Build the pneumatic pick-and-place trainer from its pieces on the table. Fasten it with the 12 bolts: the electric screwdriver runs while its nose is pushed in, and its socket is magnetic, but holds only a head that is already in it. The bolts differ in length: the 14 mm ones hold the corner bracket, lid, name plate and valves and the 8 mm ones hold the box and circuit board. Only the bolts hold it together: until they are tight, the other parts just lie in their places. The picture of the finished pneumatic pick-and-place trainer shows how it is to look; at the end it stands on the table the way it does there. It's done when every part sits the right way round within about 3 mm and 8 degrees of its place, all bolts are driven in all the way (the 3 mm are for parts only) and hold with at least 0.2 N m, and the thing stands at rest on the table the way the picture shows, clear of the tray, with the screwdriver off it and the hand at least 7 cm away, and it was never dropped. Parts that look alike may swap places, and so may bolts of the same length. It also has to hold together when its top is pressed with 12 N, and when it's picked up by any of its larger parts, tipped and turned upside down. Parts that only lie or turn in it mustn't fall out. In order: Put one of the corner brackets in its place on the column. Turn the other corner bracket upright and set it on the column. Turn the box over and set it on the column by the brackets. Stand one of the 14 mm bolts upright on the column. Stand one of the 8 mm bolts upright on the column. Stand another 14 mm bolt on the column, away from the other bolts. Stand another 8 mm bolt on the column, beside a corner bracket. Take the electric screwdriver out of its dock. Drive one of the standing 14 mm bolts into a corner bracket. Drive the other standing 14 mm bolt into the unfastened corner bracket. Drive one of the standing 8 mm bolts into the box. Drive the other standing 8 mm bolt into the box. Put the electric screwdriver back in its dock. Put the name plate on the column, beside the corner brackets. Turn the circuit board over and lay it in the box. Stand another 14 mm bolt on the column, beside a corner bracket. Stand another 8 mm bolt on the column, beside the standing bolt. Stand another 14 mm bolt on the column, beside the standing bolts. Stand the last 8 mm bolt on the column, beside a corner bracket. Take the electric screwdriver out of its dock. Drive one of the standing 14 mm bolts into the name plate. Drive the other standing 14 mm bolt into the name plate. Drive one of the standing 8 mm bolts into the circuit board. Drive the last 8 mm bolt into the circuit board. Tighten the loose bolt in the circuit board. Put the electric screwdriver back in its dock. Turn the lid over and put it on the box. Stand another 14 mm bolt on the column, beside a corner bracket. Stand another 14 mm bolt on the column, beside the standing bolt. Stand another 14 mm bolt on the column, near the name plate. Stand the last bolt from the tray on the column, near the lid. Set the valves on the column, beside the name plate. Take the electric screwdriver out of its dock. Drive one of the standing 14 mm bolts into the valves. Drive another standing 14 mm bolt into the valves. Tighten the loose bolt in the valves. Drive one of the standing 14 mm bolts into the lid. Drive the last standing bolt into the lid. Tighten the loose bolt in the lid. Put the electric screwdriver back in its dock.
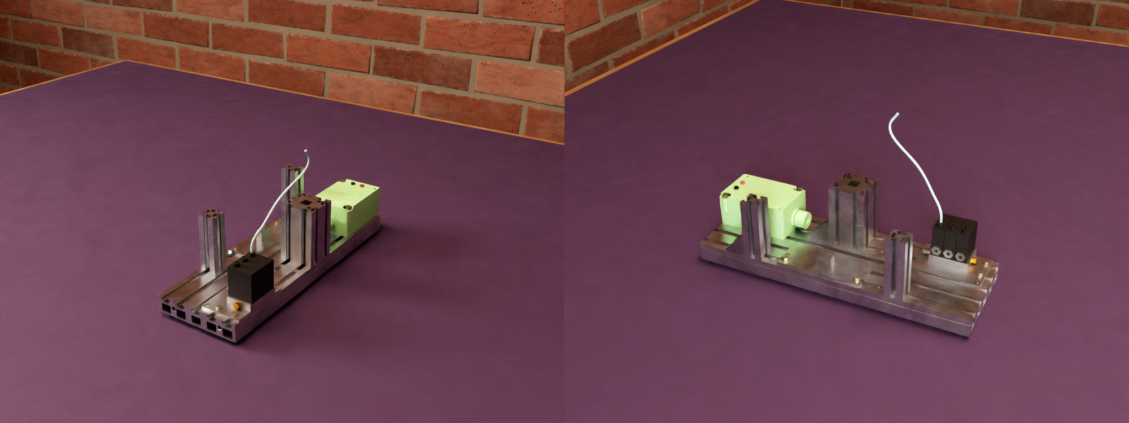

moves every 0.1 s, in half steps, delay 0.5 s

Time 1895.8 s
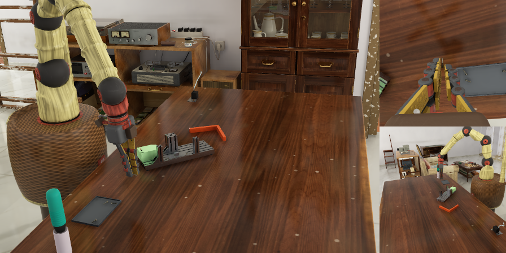C523 R447676581512599504466508406006e391539643

R516486559461442501500
R514488555460448502500e469498561
R515488553460452502500
R512492551463456505500
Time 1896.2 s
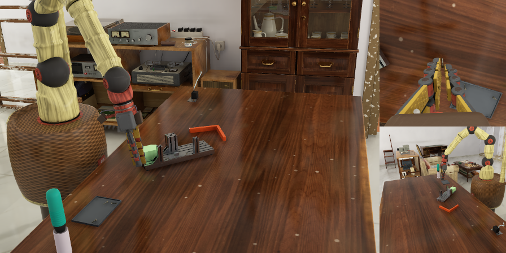C523 R451673593519597489510487401006e386533657

R513490545463460505500e447542558
R508496542462462506500e444554552
R507498540458462508500e442558548
R508492542455462511500e446552538
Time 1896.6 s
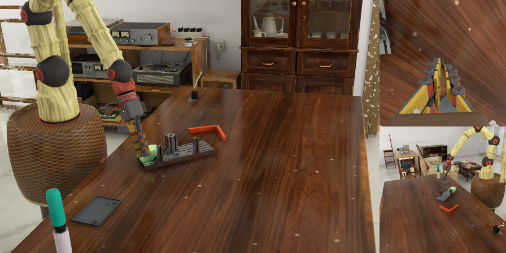C523 R455672606528591469551459424006e379533671

R506492545450462515500e461542527
R504494548446462517500e481530514
R505492551442464519500e512512503
R505492551440468522500e547500498
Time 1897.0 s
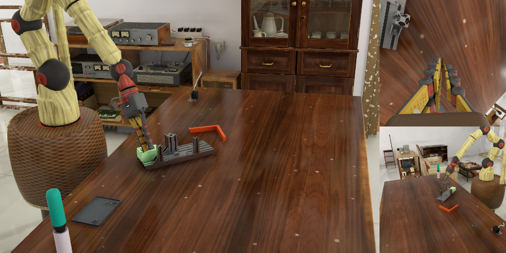C523 R457672615535582454570445455006e366543682

R504492553439470524500e581494501
R498498554437474526500e596506511
R495498554436476527500
R491502554435482529500
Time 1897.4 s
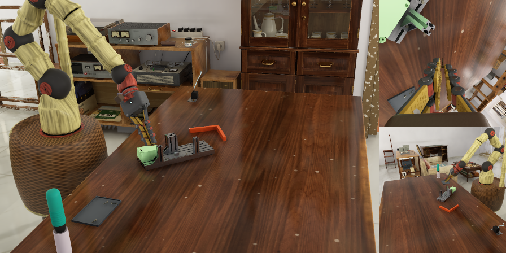C523 R457671623540567438582444492006e361549686

R489502553438486529500e587558543
R487506556445492526500
R480512563465496517500e573542560
R473516566e567520566
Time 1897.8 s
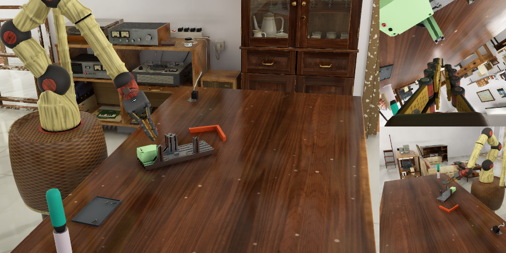C523 R458670633544544422588464530006e378550688

R485518545
R500520519
R504514501
hold
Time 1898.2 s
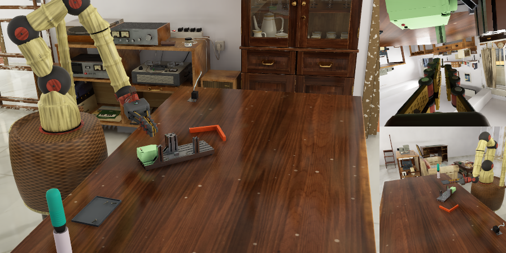C523 R455670647547517413588498547006e393560698

hold
hold
hold
hold
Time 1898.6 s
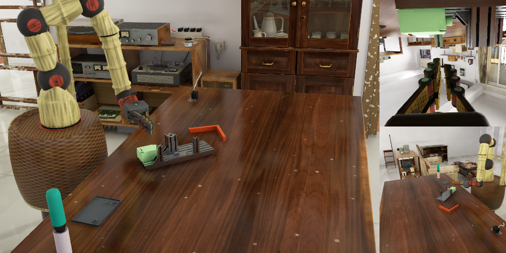C523 R455674654546516413588499547006e400562704

hold
hold
hold
hold
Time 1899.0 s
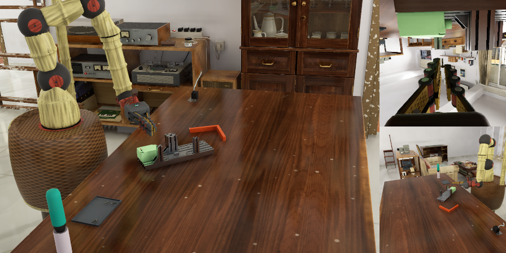C523 R455674654546517413588500547006e400562704

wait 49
R500496500
R513496509
R528496516499500502500
R542496523
R547498524499498502500
R538504518
R522510510
R509506504
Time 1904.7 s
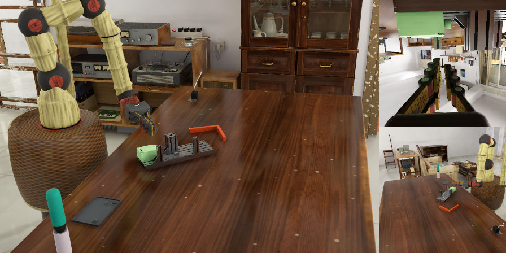C523 R456674655546517413589500547006e401562705

hold
hold
hold
hold
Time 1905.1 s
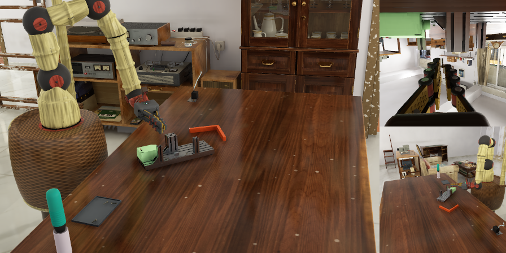C523 R465675659546516413588502547006e405565707

hold
hold
hold
hold
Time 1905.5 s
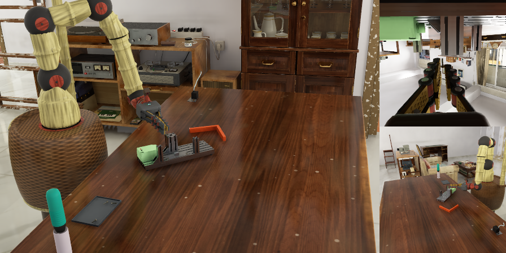C523 R466676659546516413588501547006e406565707

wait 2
R498500499
R497502498
R496504499
R497502501
R499502502
R500502500
R500502500
R498504499
R497508498
